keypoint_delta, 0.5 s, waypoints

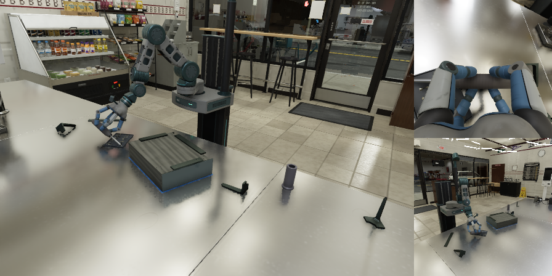R -499 538 1258, -61 65 -46, -40 25 88, 42, tips 0 -31 155, 31 0 155, 0 30 155, -31 0 155. Base. Camera 1358, 2 41 91, 100 -5 0

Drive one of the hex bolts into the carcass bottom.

R495483480502541551523523531t500519491i467499482m503468482r531499483 B500500500
